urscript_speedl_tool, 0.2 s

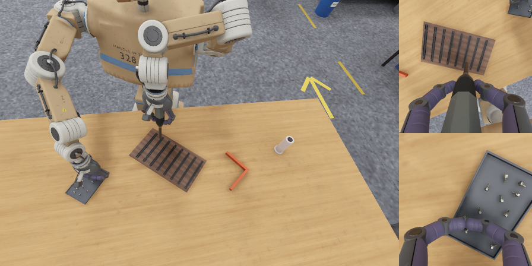R -318 861 244, 9 99 -13, -99 10 3, 0, tips 0 -7 130, 0 7 130. L -68 604 387, 0 100 2, -97 0 26, 23, tips 0 19 145, 0 -20 146. Base. Camera 1637, 11 86 49, 99 -12 0

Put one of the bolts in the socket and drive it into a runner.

speedl(in_tool([0.005, -0.007, -0.077, 0.04, 0.00, 0.09]), a=5) # right
rq_move(255) # right
set_thumb([0.000, 0.000, 0.000]) # right
set_index([0.000, 0.000, 0.000]) # right
speedl(in_tool([-0.026, 0.027, 0.030, -0.41, 0.03, -0.12]), a=5) # left
rq_move(239) # left
set_thumb([0.000, 0.000, 0.000]) # left
set_index([0.000, 0.000, 0.000]) # left
set_base([0.000, 0.000, 0.00])
